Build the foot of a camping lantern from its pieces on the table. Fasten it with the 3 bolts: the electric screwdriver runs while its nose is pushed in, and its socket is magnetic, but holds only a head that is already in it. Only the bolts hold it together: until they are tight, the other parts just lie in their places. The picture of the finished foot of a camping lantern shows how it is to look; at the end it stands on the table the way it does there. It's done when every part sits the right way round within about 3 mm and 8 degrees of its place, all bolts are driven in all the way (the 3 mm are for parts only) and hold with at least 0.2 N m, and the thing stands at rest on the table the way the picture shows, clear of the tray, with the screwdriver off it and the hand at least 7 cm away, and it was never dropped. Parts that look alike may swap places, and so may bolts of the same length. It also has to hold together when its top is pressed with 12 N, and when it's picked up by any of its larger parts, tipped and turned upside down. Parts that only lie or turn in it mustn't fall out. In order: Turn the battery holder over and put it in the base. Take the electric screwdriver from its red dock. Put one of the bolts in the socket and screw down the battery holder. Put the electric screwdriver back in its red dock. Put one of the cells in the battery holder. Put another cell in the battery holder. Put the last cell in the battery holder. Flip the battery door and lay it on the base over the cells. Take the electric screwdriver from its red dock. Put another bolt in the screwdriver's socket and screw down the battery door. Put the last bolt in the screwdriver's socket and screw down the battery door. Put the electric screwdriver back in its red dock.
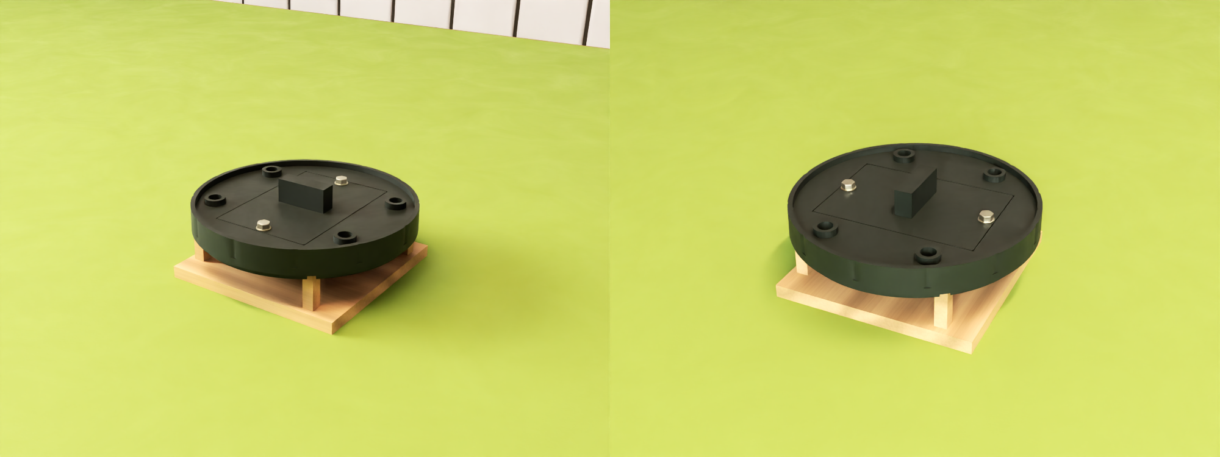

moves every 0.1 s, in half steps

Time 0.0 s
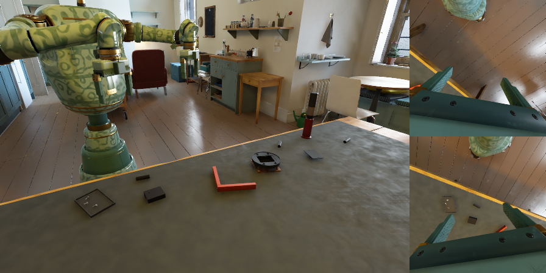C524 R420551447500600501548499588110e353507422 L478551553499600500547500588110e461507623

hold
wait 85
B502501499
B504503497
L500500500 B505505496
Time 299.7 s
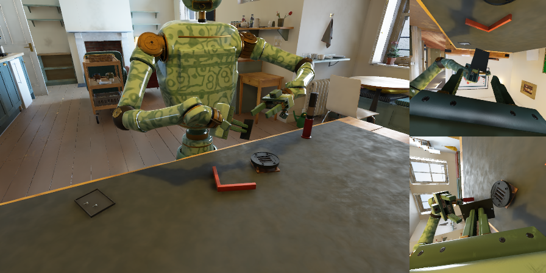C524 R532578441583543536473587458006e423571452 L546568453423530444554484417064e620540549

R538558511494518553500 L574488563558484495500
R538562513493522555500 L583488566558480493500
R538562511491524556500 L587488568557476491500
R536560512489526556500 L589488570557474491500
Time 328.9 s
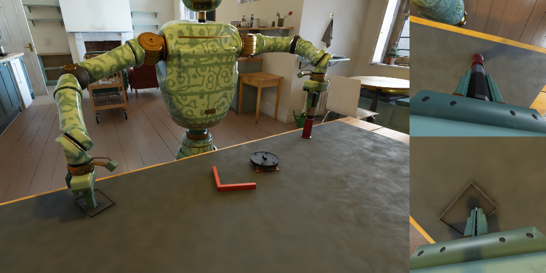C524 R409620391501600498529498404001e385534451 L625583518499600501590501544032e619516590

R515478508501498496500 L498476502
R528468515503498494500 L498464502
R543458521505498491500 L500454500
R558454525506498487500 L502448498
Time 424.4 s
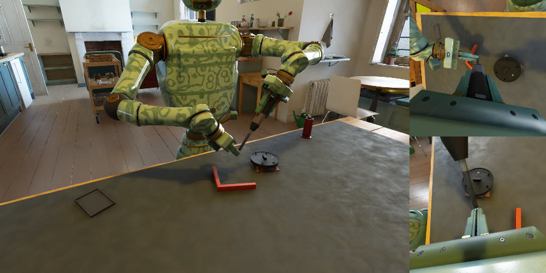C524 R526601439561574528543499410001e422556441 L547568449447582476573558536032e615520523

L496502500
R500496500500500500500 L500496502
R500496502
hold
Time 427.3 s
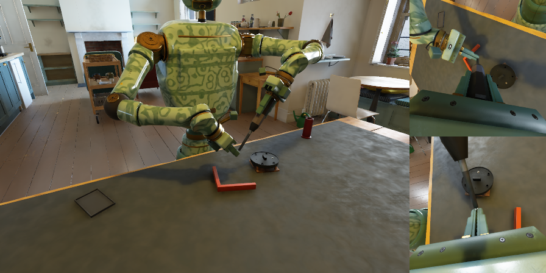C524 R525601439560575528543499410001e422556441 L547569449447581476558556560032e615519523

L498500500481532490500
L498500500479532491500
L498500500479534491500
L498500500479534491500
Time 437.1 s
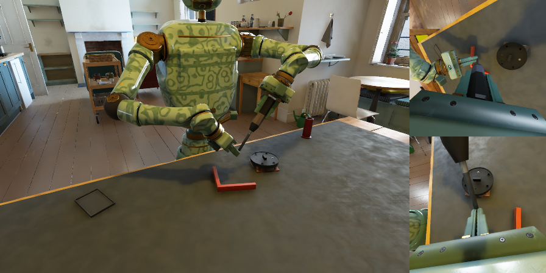C524 R526601439561574528543499410001e422556441 L546569449448582477585553495032e615524523

R500500500500500500514
R500500500500500500508
hold
R498498502
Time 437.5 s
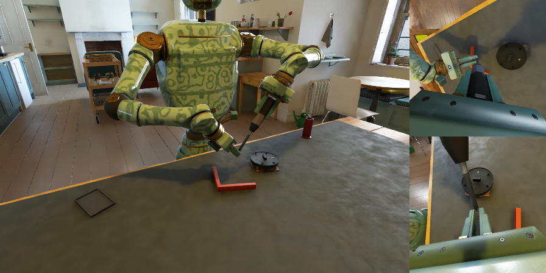C524 R526601439561574528543499410009e422556441 L546569449448582477585552495032e614524523

hold
hold
L500494502
L502492502
L506486503
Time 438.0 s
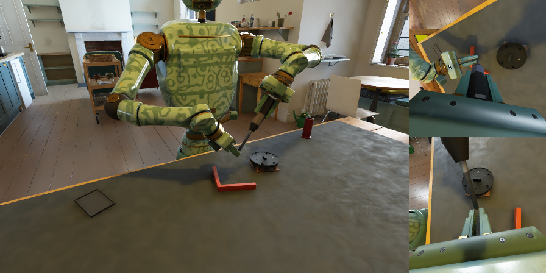C524 R526601439561574528543499410009e422556441 L547568449448582477585552495032e615524523

R496498500 L511478507500498500500
R494496499 L511476507506492497500
R494494497500498498500 L506476503513484492500
R502494498503492496503 L500480500521474487500
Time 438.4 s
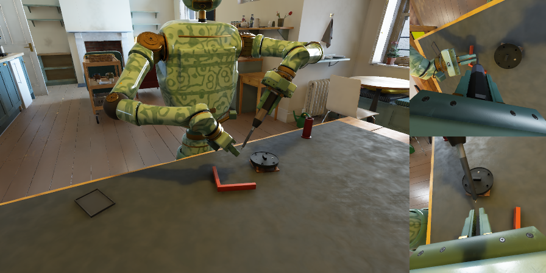C524 R525601439561574528543499410009e421556441 L549564450452585478587550503032e615520523

R516500502507486493503 L498484498526464483500
R543504507509480489494 L496488499532458480500
R568510512512474484500 L494486499532454478500
R582514514514470482500 L494484497529450474500
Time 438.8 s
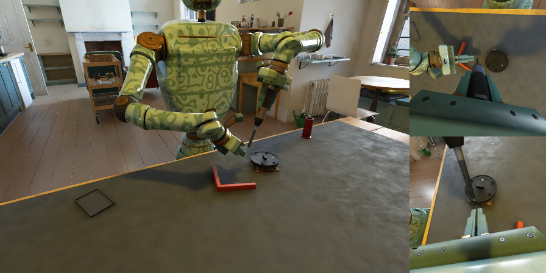C524 R533602440561567542556501417002e432559441 L548562449471595486586532539032e609507514

R583518518514468482500 L495480495527448473500
R573518519512472482500 L496484497521452475500
R560516515510478485500 L494492499517460478500
R543514509507484489500 L494508501512470484500
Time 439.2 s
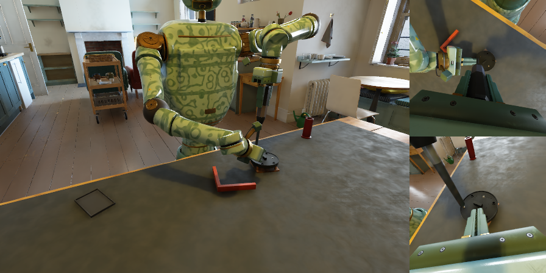C524 R549606443558554561572501431002e456562445 L547560449493600498571507570032e597494504

R527516507505490493500 L494524499507482489500
R515514504501496496500 L498536500503492496500
R506510501 L498542502502496498500
R500506500 L500538502
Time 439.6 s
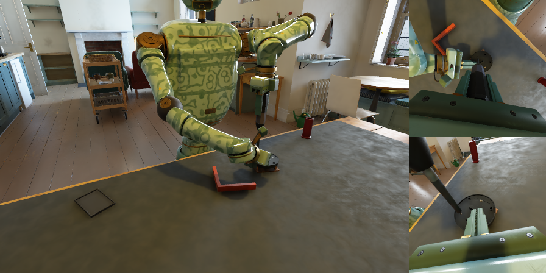C524 R553609444557550565576500435002e465561447 L547567448498600501564500577032e594495501

L498528500
R498500502500500500500 L498518500
L498510500
L500504502
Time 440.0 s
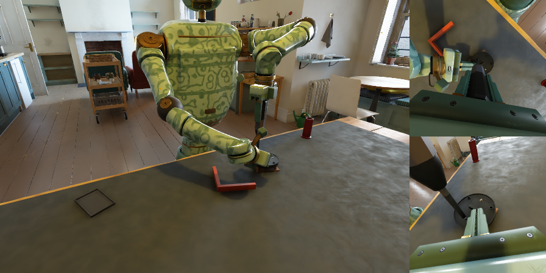C524 R553609444557550565576500435002e465561447 L547573448498600501564500577032e593499500

L500500502
hold
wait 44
R500500500
R500504500
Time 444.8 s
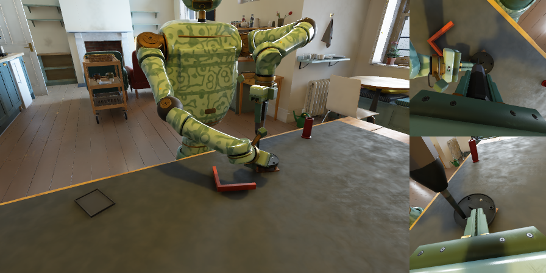C524 R553609444557550565576500435002e465561447 L547573448498600501564500577032e594499500

R502506500
R500508502
R500508502
R498508500
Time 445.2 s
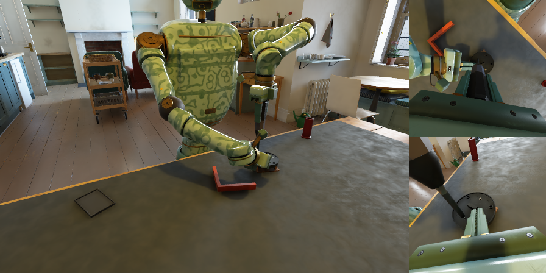C524 R553611444557550565576499435002e467561448 L547573448498600501564500577032e594499500

R498510500
hold
hold
hold
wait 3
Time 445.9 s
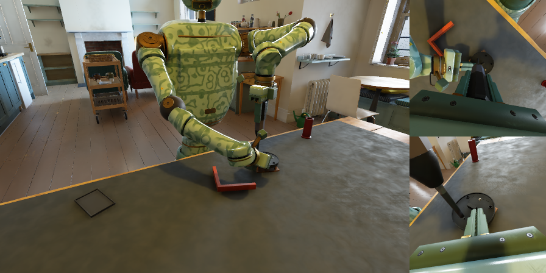C524 R553611444557549566576499435002e467561448 L547573449498600501564500577032e594499500

Re505510511
hold
hold
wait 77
L500498500
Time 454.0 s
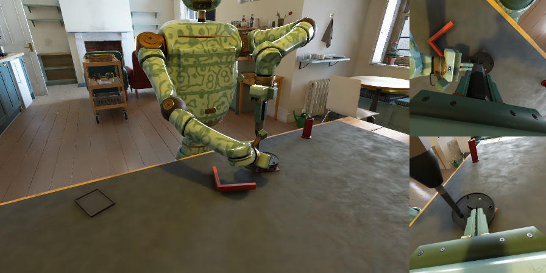C524 R554611444557549566576499435002e468562450 L547573448498600501564500577032e594499500

L500500498
L500502498
L500502500
L500504500
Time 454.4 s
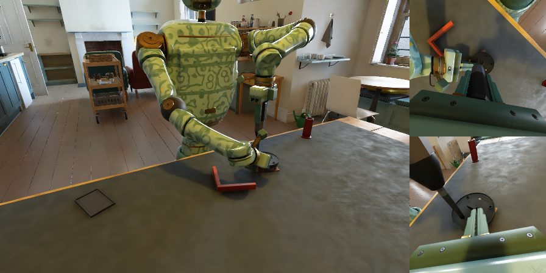C524 R554611444557549566576499435002e468562450 L547574448498600501564500577032e593499500

L498504500
L500498500
hold
hold
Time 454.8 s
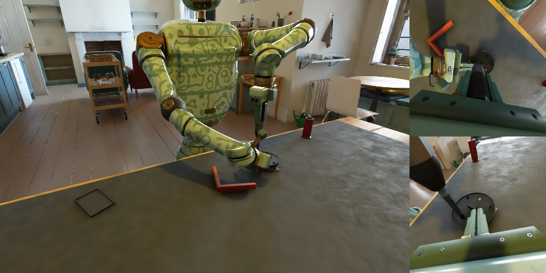C524 R554611444558549566576499434002e468562450 L547574448498600501564500577032e593499499

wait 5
L498498502
L498500502
hold
L500500500
